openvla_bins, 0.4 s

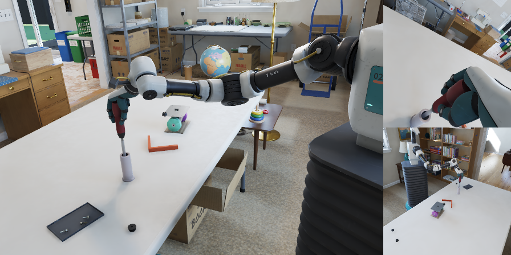R -255 -25 1089, -8 92 39, -78 -30 55, 21, tips 16 31 124, 23 65 125, 7 70 125, -10 43 56, -22 42 51. Base. Camera 682, -4 -90 -43

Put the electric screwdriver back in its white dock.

129 159 143 128 128 128 15 128 128 128 128 128 128 128 128 128 128 128 128 128 128 128 128 128 128
